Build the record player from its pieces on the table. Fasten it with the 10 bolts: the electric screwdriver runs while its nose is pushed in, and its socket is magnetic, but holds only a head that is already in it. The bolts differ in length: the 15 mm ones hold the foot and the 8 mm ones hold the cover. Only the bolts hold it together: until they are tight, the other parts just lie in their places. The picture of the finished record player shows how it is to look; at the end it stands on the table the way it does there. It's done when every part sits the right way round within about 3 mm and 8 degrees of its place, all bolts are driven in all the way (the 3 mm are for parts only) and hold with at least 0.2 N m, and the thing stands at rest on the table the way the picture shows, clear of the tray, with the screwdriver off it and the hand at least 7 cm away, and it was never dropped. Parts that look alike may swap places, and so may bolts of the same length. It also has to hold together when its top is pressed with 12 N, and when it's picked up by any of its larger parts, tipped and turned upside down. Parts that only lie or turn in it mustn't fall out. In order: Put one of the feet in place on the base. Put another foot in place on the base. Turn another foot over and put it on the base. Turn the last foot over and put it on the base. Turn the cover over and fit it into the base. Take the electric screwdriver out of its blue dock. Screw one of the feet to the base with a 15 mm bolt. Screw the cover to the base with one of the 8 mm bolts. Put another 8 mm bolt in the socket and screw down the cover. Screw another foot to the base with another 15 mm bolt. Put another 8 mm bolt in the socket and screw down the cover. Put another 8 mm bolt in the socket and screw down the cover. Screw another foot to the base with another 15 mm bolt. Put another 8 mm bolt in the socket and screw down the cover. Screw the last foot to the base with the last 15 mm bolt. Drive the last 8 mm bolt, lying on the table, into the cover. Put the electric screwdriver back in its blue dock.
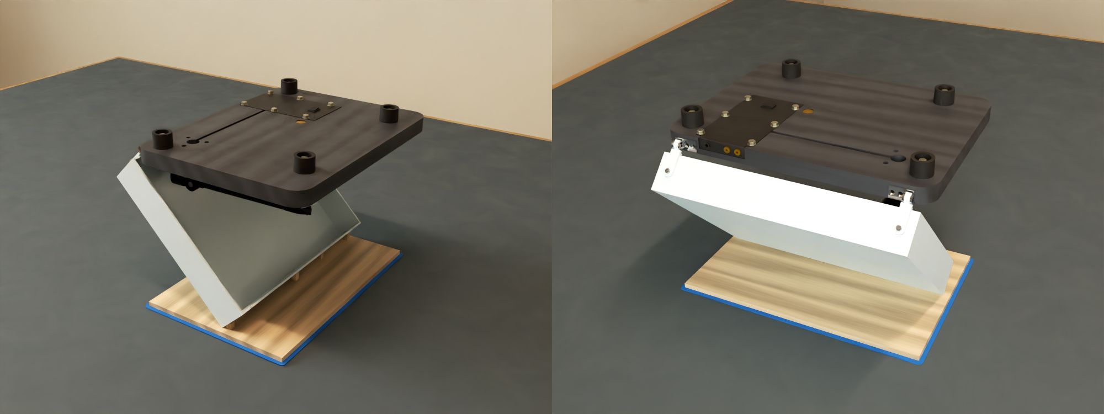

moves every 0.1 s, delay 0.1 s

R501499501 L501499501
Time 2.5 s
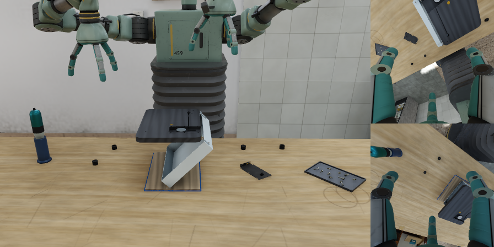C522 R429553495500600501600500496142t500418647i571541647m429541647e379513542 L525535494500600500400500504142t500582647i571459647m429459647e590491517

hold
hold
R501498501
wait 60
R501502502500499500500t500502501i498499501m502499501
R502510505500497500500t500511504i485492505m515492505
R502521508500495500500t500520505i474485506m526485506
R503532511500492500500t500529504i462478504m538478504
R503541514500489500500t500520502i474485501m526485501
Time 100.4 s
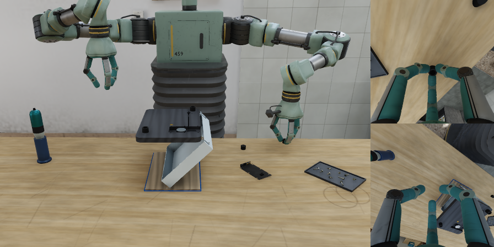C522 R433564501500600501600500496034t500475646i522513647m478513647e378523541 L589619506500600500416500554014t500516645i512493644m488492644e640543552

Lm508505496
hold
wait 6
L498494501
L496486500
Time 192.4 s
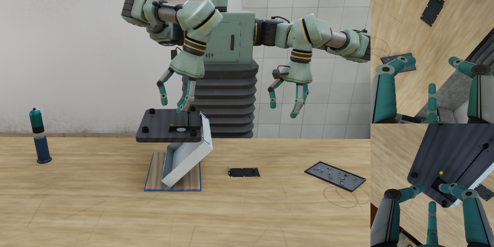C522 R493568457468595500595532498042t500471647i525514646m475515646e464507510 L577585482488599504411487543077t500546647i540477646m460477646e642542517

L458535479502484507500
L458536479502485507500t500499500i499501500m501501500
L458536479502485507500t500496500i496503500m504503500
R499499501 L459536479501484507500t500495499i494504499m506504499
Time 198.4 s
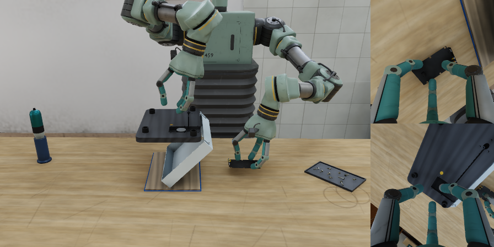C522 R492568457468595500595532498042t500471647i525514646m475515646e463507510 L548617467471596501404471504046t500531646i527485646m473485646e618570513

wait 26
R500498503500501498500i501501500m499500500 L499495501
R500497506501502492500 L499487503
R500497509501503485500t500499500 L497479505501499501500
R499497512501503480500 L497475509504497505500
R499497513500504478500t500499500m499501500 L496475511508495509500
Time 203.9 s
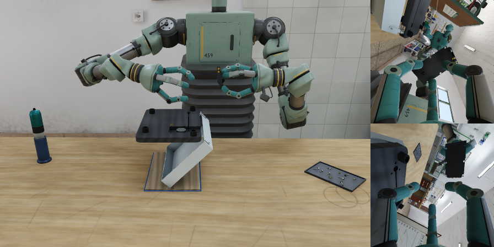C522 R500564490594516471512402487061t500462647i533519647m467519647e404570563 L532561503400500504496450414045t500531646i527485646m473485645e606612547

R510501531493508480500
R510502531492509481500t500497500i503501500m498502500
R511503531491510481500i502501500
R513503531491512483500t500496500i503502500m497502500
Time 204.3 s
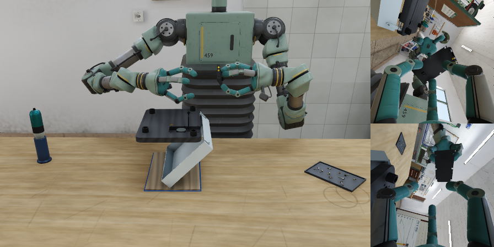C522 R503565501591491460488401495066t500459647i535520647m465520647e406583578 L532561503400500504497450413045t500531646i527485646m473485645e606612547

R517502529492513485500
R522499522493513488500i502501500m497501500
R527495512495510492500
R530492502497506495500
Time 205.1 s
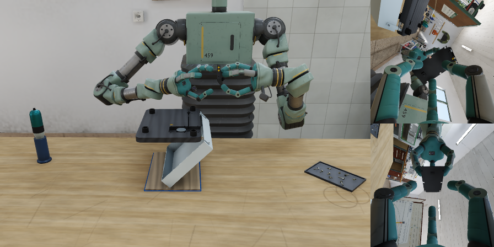C522 R517562506579471446471405509071t500456647i538522647m462522647e414593577 L532561503400500504497450413045t500531646i527485646m473485645e606612547

hold
hold
hold
hold
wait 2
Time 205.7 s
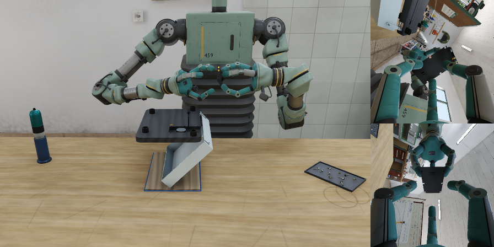C522 R517562506579472446472405509071t500456647i538522647m462522647e413592576 L532561503400500504497450413045t500531646i527485646m473485645e606612547

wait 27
R504497499500499501500
R508495496500498502500
R511493493500498502500
R511494492
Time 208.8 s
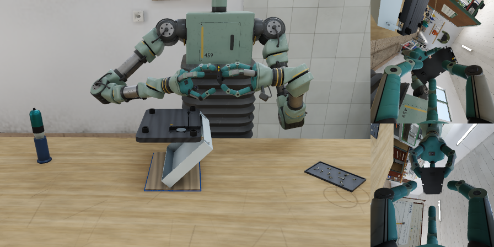C522 R519561505581473448473404508071t500456647i538522647m462522647e413589571 L532561503400500504497450413045t500531646i527485646m473485645e606612547

R511495493500499501500
R510495495t500501500i499500500m501500500e501489479
R508496496t500502500i498499500m502499500
R505497498t500505499i494496499m506497499
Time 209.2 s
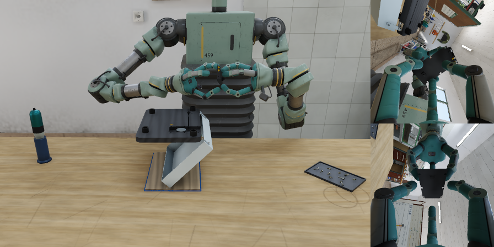C522 R522560502581473448473404508070t500457647i537522647m462522647e413586564 L532561503400500504497450413045t500531646i527485646m473485645e606612547

R502498500501500500500t500505499m506496499
Rt500505499i494497499m506496499
Rt500504500i495498500m505497500
Rt500504500i496498500m504498500
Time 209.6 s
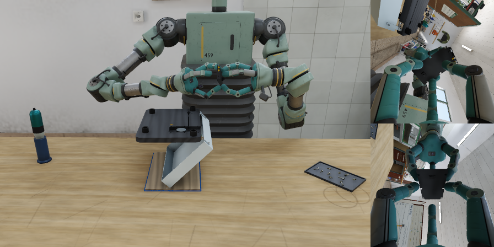C522 R523560502581474448473404507056t500463646i531518646m469518646e413585563 L532561503400500504497450413045t500531646i527485646m473485645e606612547

R501499501t500504500i496498500m504498500
Rt500504500i496498500m504498500
Rt500504500i497498500
Rt500503500i497498499m503498499
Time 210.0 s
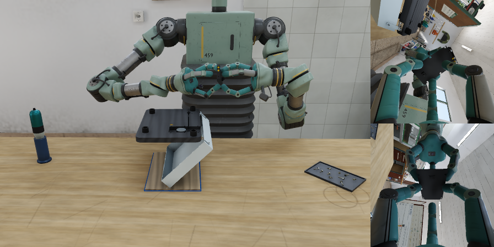C522 R523560502581474448473404507047t500468646i527516646m473515646e413585563 L532561503400500504497450413045t500531646i527485646m474486645e606612547

Ri497498499
hold
hold
hold
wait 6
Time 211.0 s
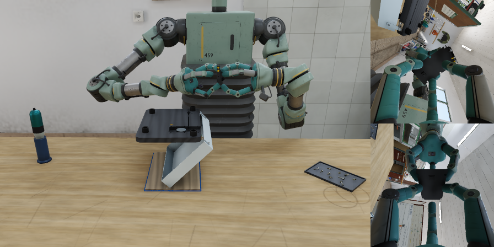C522 R523560502581474448473404507044t500469646i527516646m475514645e413585563 L532561503400500504497450413045t500531646i527485646m474486645e606612547

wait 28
Lm501500500
Lt500502500i500499500m499499500
Lt500508501i506496501m493495501
Lt500511501i509494501m490493501
Lt500508501m492495501
Lt500510500i512492500m490494500
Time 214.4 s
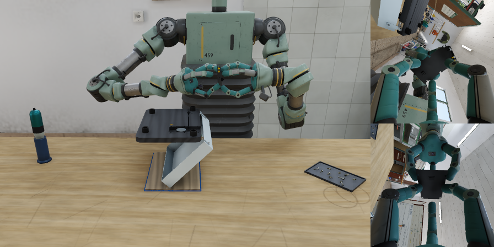C522 R523560502581474448473404507044t500468646i525515646m475514645e413585563 L532561503400500504497450413063t500540647i534480647m466480646e606612547

Li507496500m493496500
L503499501
R498499503 L506499501
R490502505 L510499501e503500501
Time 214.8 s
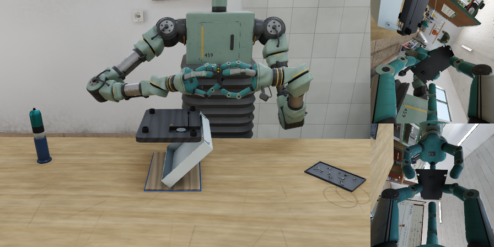C522 R523560502581474448473404507044t500468646i525515646m475514645e413585563 L533561503400500504497450413078t500547646i541477647m460477646e606612547

R484503504498498503500 L514499500
R483503500496495508500 L519499500
R485501493494492514500 L525499500
R489499487493490517500 L532499499
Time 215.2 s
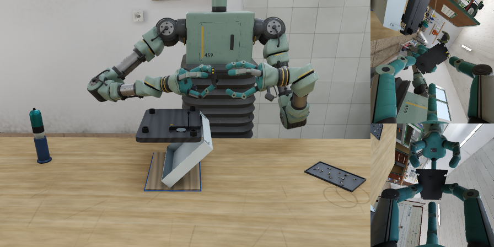C522 R517561502585478453480402509044t500468646i525515645m475514645e410585570 L539561503400500504497450413078t500547646i541477647m459476646e609611548

R490498482493489519500 L535500498499501497500
R491497480492489519500 L533499498498502490500
R491496479492489520500 L529498498496503484500
R492496479492489520500 L526497498495504479500e540465475
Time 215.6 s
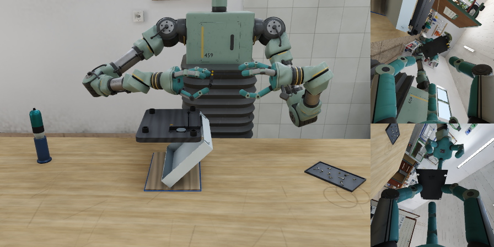C522 R514561495594495466501402517044t500468646i525515645m475514645e408578563 L550561502401509506490449415078t500547646i541477647m459476646e621606546

R492496479493489520500 L526498497495504478500
R491497478492489519500 L526498497495504478500
R491497479492489519500 L526498497495504478500
R492497479492489519500 L526498497495504478500
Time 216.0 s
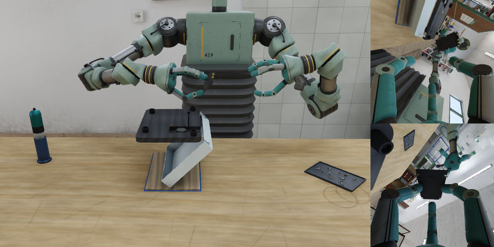C522 R511561487597516480522407529044t500468646i525515645m475514645e409569553 L560562501408538509471449419078t500547646i541477647m459476646e635593538

R493497480493489520500 L525497498495504478500
R494498481493489520500 L525498498495504479500
R494498482493489520500 L525498497495504479500
R494499483492489520500 L525499497495504478500
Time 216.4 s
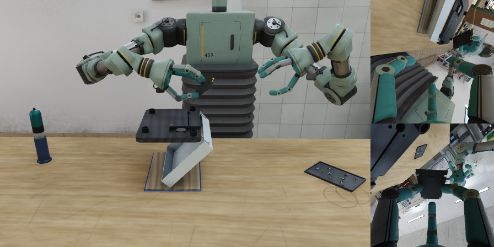C522 R509561481593535489536416540044t500468646i525515645m475514645e412559542 L568562500419558511456453423078t500547646i541477647m459476646e645577534

R494499484492489520500 L525498497495504478500
R495499484492489520500 L524499497495504478500
R494500483492489520500 L524499498495504478500
R494501481492489519500 L524499498495504478500
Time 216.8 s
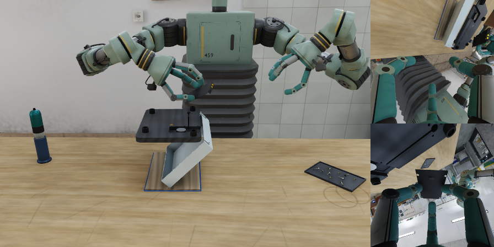C522 R507562475584555497548430553044t500468646i525515645m475514645e417549532 L576563498438578510441463428078t500547646i541477647m459476646e652561531

R493503480493489519500 L524499498495503478500
R492505479493489519500 L524498497495503479500
R492507480492489520500 L523499497495504479500
R493508481492489520500 L524499498495504478500
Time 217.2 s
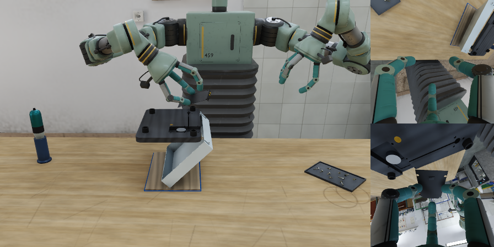C522 R504565468569572502554447565044t500468646i525515645m475514645e424539524 L586563497460591508430475433078t500547646i541477647m459476646e655548529

R495509483492489520500 L524500498495504478500
R496510484492489519500 L524499498495504478500
R496511487492489519500 L522499498495504479500
R496511488492489520500 L520499498495504480500
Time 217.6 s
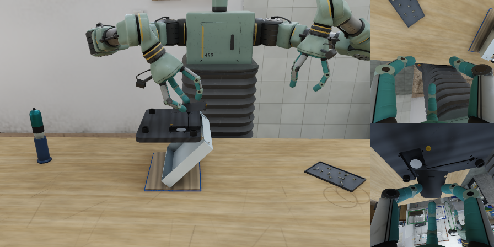C522 R502569462551586503554466577044t500468646i525515645m475514645e432531518 L595564496485599504423491437078t500547646i541477647m459476646e656536529

R496513490493490518500 L516500499496503484500
R497515491494492514500 L510499500
R497518493496495510500 L504499501
R499519495497497507500
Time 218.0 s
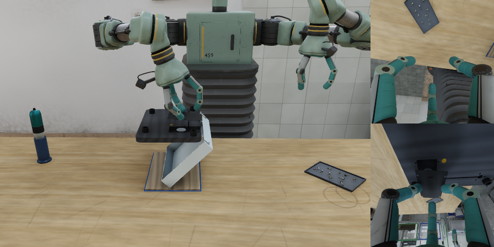C522 R500575458534594500551482584044t500468646i525515645m475514645e438527515 L599564495499600500420500439078t500547646i541477647m459476646e656530529

R500516498498498504500
R500510500
hold
hold
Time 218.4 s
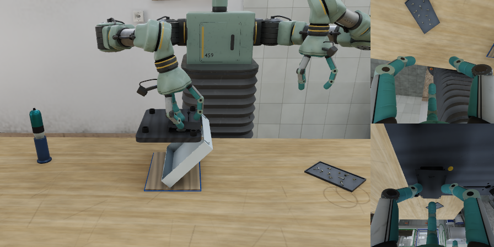C522 R500580457530595500550485586044t500468646i525515645m475514645e439528514 L599564495499600500420500439078t500547646i541477647m459476646e656530529

hold
hold
hold
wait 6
R499500503499501498500
